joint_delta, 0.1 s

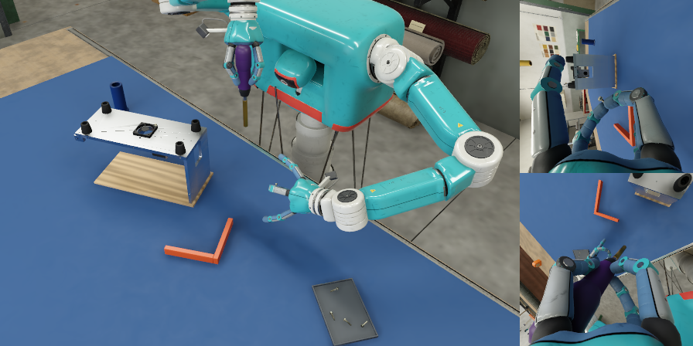R joints 112 18 -51 80 -92 94 86, 422 116 357, 28 31 -91, -96 1 -29, 24, tips 0 -22 121, 16 0 118, 0 15 118, -20 0 120. L joints 40 76 -49 101 -25 52 139, 440 233 121, 6 -95 -31, -78 15 -60, 0, tips 0 5 110, 75 0 122, 0 -5 111, -75 0 122. Torso joints 347. Base. Camera 1054 800 910, -53 -53 -66, -71 70 1

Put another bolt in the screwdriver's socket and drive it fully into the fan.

R500501501500500500500485t499526483i481489488m494485491r533490476 L475464500512565472540501t500495496i500500500m500508494r500500500 B500500500
